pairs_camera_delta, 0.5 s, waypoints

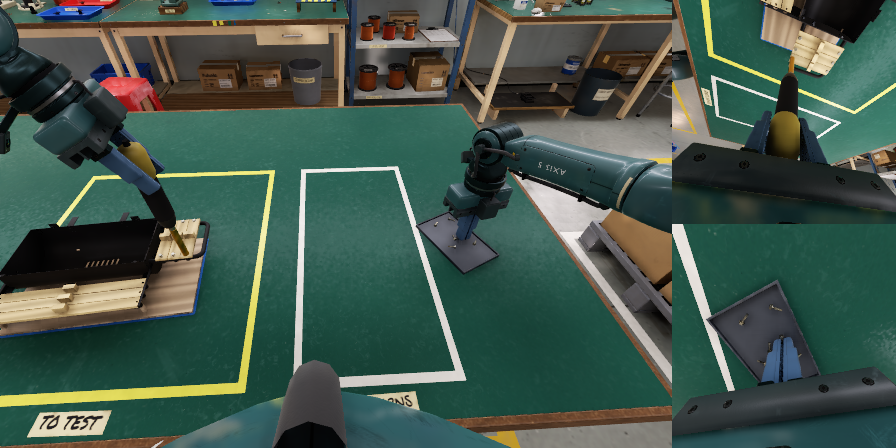R 269 18 683, 0 73 68, 96 -18 19, 2. L -262 -69 459, 43 56 71, -23 -69 69, 35. Base. Camera 513, 0 -71 -71

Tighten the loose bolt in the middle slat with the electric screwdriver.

R: position x=+0 y=+0 z=+1 grip=-2 | L: position x=-13 y=-8 z=-11 rotation rx=-0.2 ry=+0.4 rz=+0.5 grip=-35 | base forward=+0 left=+0 turn_left=+0.0
